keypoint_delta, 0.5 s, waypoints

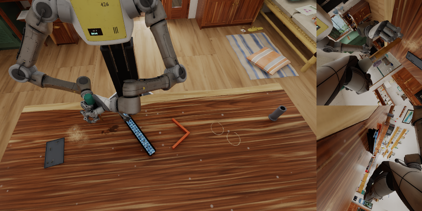R -394 786 426, -25 30 -92, 96 -1 -26, 0, tips 19 45 122, 20 56 123, 7 48 71, -11 45 63. L -355 602 367, -82 4 -57, 57 -3 -82, 0, tips 22 -63 116, 21 -40 73, 6 -39 73, -10 -36 67. Base. Camera 869, -2 83 56, 100 2 0

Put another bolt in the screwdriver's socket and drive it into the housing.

R497506511524483489525482493t500503499i500497498m500500500r500500501 L433515526494503506495503507t501492495i501493487m501490491r499491492 B500500500
